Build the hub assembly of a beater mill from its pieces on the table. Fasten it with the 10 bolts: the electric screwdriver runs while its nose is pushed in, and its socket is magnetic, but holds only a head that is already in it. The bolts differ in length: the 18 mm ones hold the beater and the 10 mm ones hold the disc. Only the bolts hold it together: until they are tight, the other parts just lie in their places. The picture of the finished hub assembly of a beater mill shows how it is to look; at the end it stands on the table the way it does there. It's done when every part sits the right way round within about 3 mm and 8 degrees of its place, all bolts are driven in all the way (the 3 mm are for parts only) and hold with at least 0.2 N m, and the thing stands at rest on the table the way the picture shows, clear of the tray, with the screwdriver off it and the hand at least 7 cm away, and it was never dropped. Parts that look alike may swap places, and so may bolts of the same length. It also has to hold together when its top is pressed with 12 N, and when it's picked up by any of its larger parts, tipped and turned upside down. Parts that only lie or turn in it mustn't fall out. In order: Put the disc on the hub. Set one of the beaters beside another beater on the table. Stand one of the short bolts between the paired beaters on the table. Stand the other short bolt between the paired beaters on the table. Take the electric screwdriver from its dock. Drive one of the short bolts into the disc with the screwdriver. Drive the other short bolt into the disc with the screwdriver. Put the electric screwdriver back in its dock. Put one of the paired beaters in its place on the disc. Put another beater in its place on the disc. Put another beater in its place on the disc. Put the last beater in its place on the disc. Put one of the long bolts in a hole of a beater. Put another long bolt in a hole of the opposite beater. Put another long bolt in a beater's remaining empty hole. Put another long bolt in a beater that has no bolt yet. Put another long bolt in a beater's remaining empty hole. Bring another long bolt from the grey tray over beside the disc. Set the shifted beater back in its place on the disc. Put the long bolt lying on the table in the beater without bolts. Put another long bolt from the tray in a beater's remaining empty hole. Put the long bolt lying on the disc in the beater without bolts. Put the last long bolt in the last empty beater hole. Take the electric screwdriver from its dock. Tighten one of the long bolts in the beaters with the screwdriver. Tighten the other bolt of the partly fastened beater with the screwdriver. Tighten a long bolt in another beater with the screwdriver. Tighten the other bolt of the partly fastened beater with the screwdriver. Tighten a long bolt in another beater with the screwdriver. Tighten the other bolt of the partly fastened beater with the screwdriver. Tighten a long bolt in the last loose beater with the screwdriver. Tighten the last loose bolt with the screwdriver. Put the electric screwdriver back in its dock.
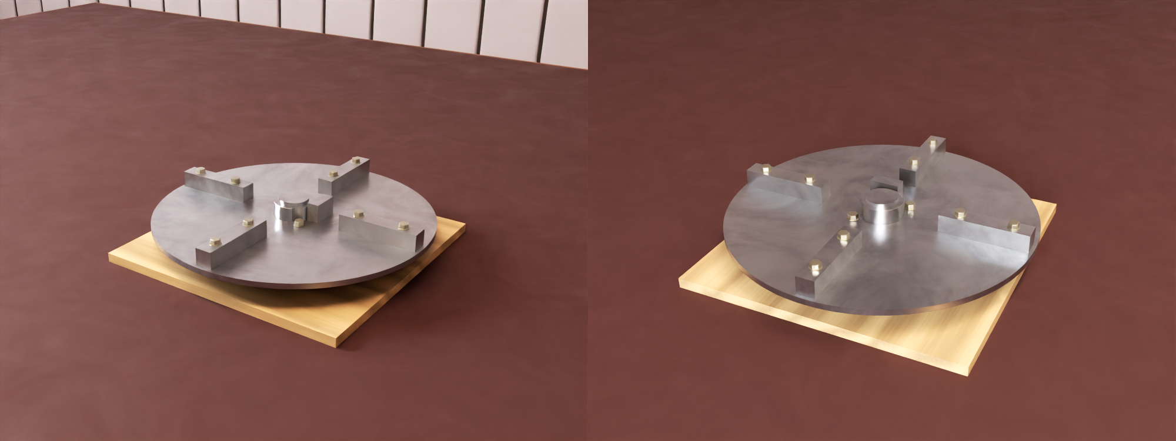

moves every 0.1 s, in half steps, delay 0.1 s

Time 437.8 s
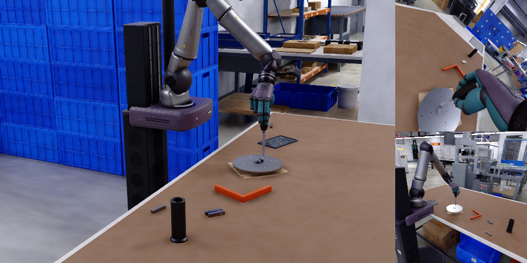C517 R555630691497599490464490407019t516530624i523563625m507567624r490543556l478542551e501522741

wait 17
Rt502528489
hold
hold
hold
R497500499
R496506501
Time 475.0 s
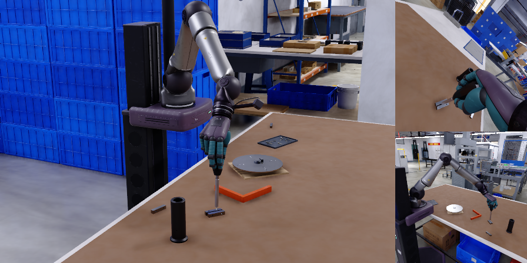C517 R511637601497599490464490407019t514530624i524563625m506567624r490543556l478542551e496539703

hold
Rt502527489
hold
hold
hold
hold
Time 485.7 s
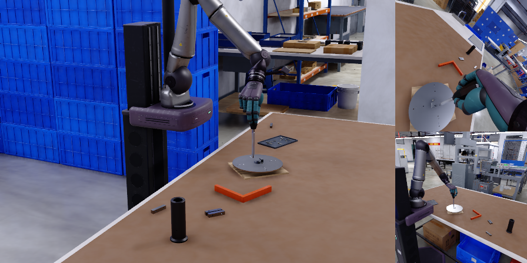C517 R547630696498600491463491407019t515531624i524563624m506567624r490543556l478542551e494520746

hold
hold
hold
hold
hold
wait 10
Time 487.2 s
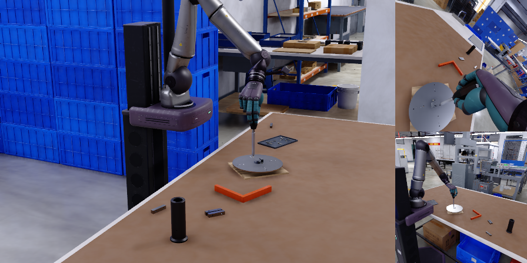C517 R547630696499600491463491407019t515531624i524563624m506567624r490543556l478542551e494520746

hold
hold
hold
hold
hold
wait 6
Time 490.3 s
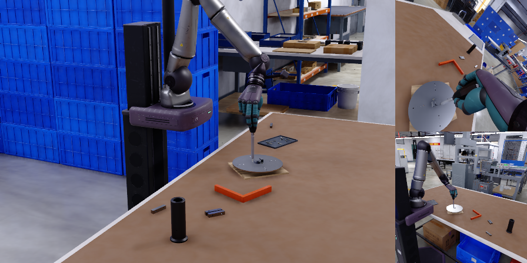C517 R546634696498600491463491407019t515531624i524563624m506567624r490543556l478542551e496520744

R500502500
R497500499
hold
R497500499
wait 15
Rt502527489
hold
hold
hold
hold
hold
hold
hold
hold
hold
hold
R499496498
hold
R500494500
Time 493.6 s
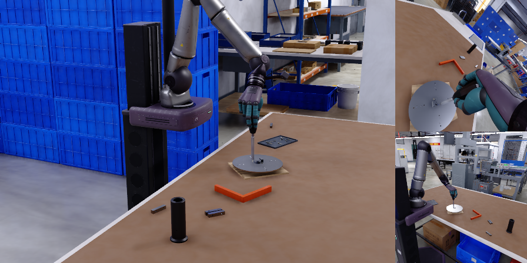C517 R546634696498600491463491407019t515531624i524563624m506567624r490543556l478542551e497521743

hold
hold
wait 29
Rm500484493
hold
hold
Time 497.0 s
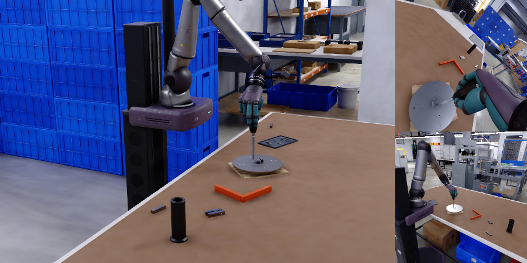C517 R546634696498600491463491407019t515531624i524563624m506567624r490543556l478542551e496521743

R497498499
R497502499
R497504499
hold
hold
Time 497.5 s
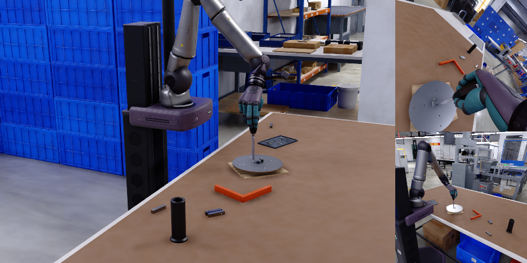C517 R546634696499600491463491407019t515531624i524563624m507567624r490543556l478542551e497521743

Ri497488496
hold
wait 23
Ri499488496
hold
R497498499
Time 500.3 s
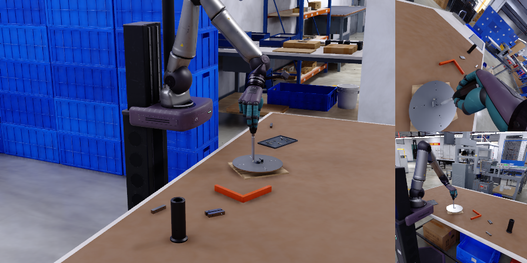C517 R546634696499600491463491407019t515531624i523563624m507567624r490543556l478542551e497521743

R497494499
hold
R498492501
hold
Rt502528489
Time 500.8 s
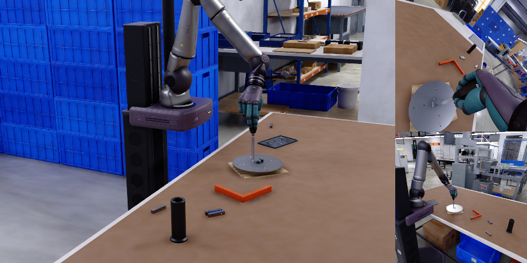C517 R546634696498600491463491407019t515531624i524563624m507567624r490543556l478542551e496521743

hold
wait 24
Rt503528488
hold
hold
hold
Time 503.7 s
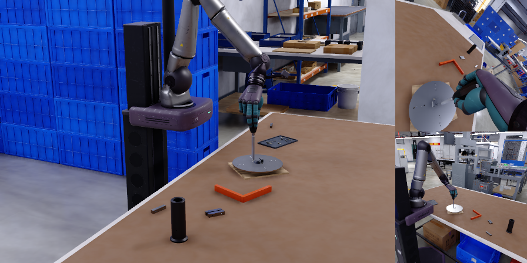C517 R546634696498600491463491407019t516531624i524563624m507567624r490543556l478542551e496521744

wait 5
R497500499
R496504501
R496506501
R498504501
hold
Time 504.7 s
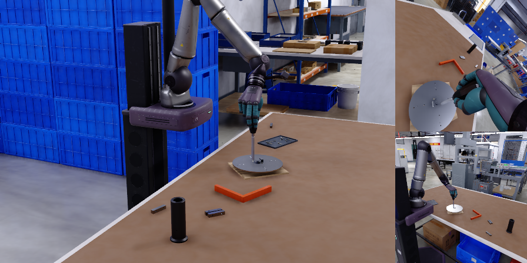C517 R546635696499600491463491407019t516531624i524563624m507567624r490543556l478542551e497521743

hold
Rt502528489
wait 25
R497498499
R497500499
hold
R496502501
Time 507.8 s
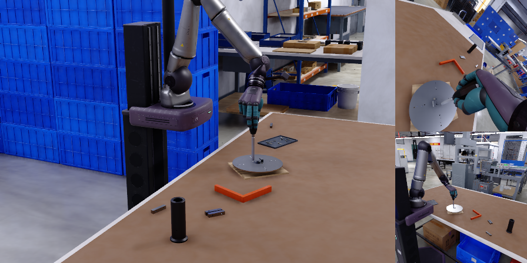C517 R546635696499600491463491407019t516531624i524563624m507567624r490543556l478542551e497521743

hold
R497502502
R498500501
hold
hold
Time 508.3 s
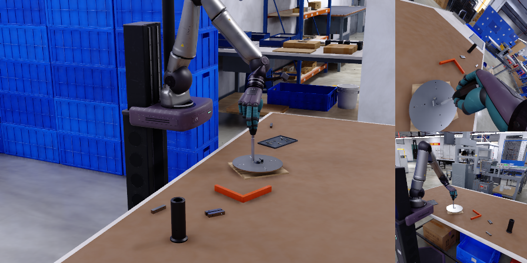C517 R546636696499600491463491407019t516531624i524563624m507567624r490543556l478542551e498521743

hold
hold
hold
hold
Ri498489496
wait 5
Rt501528488
hold
hold
hold
hold
Rt502528488
hold
hold
hold
hold
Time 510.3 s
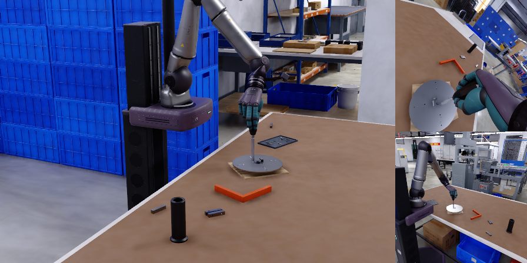C517 R546636696499600491463491407019t515531624i523563624m507567624r490543556l478542551e498521743

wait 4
R497498499t503528488
R497500499
hold
R497502499
hold
R497504499
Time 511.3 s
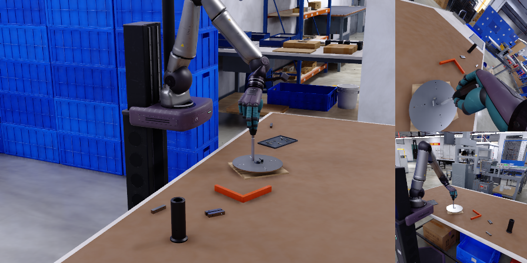C517 R546636696499600491463491407019t516531624i524563624m507567624r490543556l478542551e498521743

R497506499
hold
R499506498
R498508501
hold
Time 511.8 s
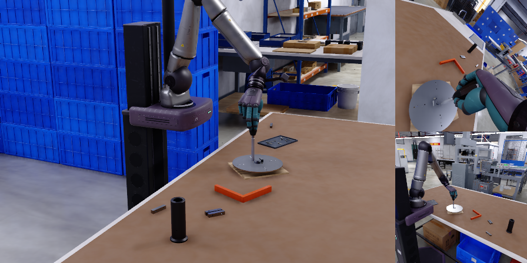C517 R546636696499600491463491407019t516531624i524563624m507567624r490543556l478542551e498521743

R497508502
hold
R496506501
R497506499
R496506498
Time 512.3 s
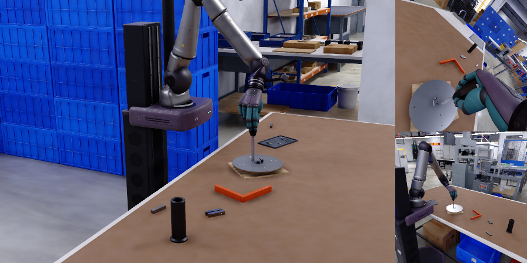C517 R546637696499600491464491407019t516531624i524563624m507567624r490543556l478542551e499521742

hold
R497506499
hold
R498506501
hold
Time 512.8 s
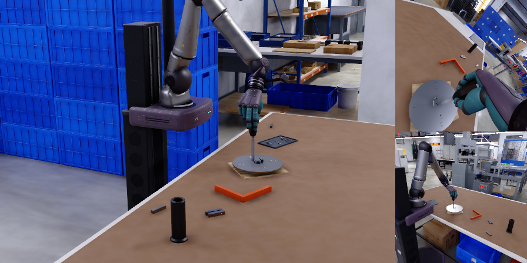C517 R546637696499600491464491407019t516531624i524563624m507567624r490543556l478542551e499521742

Rt501528489
R499506498
hold
hold
Rt503528489
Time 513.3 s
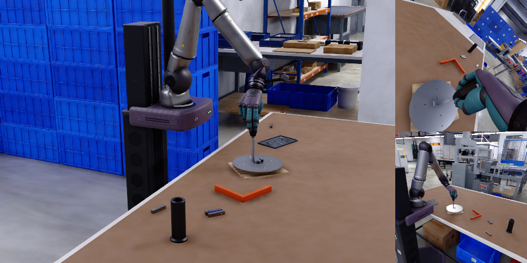C517 R546637696499600491464491407019t515531624i523563624m507567624r490543556l478542551e499521742

hold
R497506499
hold
R497506502
R497506502
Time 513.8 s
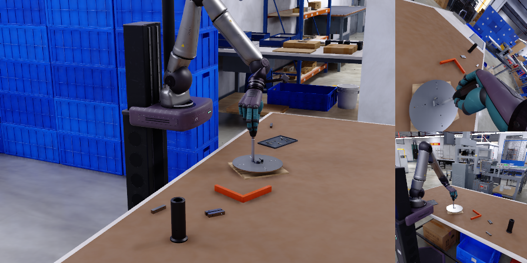C517 R546637696499600491464491407019t515531624i523563624m507567624r490543556l478542551e499522742

hold
R498506501
hold
R497508499
hold
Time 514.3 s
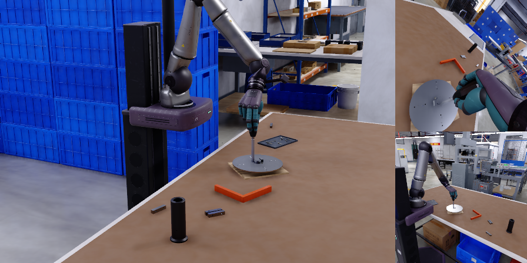C517 R546638696499600491463491407019t515531624i523563624m507567624r490543556l478542551e499522742

hold
Rt505528488i498490497
Rt511529488i498493498m498482492
hold
R498508501i498490497m498483493
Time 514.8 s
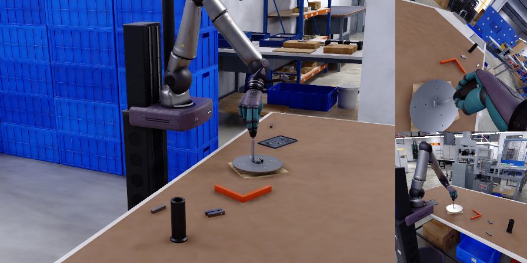C517 R546638696499600491464492407019t515531623i523563624m507568624r490543556l478542551e499522742

Ri498488496
Rt503527489
Rt502527489
hold
hold
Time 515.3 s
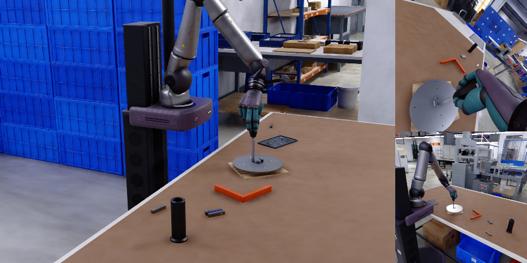C517 R546638696499600491463491407019t517531623i523564625m505567624r490543556l478542551e500522742

Rt501527489
hold
R496506501
R496502501
R497498502
R497496502t500527489
R498494501
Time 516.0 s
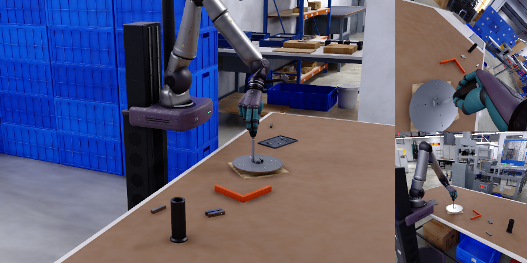C517 R546638696499600491463491407019t517531623i523564625m505567624r490543556l478542551e499522742

hold
hold
hold
Rt500527489
hold
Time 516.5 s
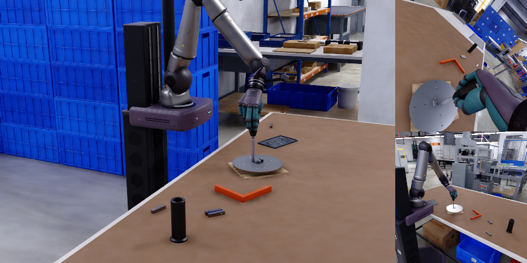C517 R546637696499600491463491407019t517531623i523563625m505567624r490543556l478542551e499521742

hold
hold
Rt500527489
hold
hold
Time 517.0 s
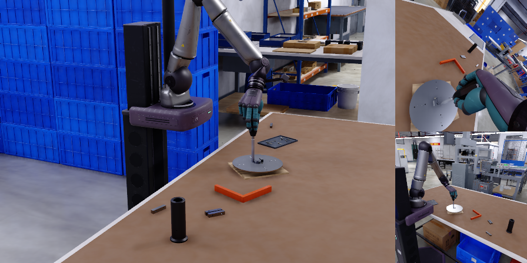C517 R546637696499600491463491407019t516531623i523563625m505567624r490543556l478542551e499521742

hold
Rt500527489
hold
hold
hold
hold
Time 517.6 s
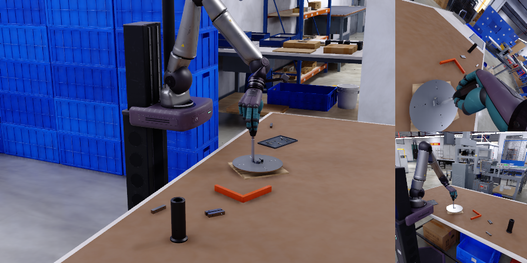C517 R546637696499600491463491407019t515531623i523563625m505567624r490543556l478542551e499521742

Rt500527489
hold
hold
hold
hold
hold
hold
hold
Rt500527489
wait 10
Rm501484494
hold
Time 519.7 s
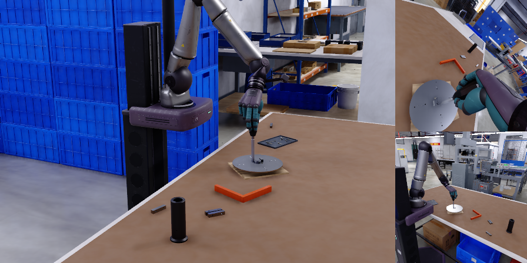C517 R546637696499600491463491407019t515531623i523563625m505567624r490543556l478542551e499521742

Rt499527489
Rt500527489
hold
hold
hold
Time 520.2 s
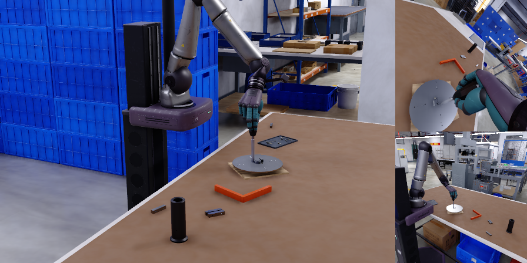C517 R546637696499600491463491407019t514531623i523563625m507568625r490543556l478542551e499521742

hold
hold
Rt502527489
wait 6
Rt503527489
hold
hold
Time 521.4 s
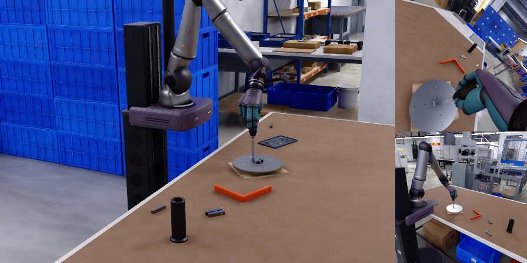C517 R546637696499600491463491407019t514531624i523563625m507568624r490543556l478542551e499521742

hold
Rm498483493
hold
hold
hold
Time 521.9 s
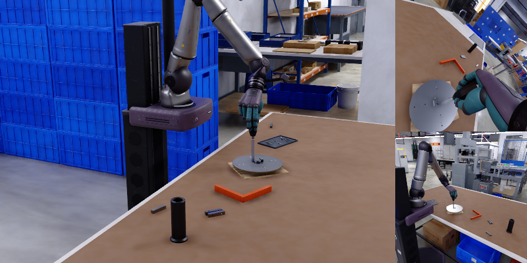C517 R546637696499600491463491407019t515531624i523563625m506567624r490543556l478542551e499521742

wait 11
R497498499
R497492499
R497482499
R496466501
R497454502
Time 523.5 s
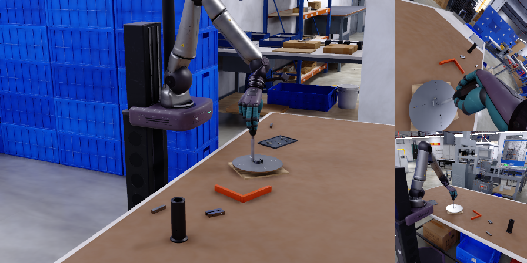C517 R546636696499600491463491407019t515531624i523563625m506567624r490543556l478542551e498521743

R497452499
R497456499
R497466499
R497478499
hold
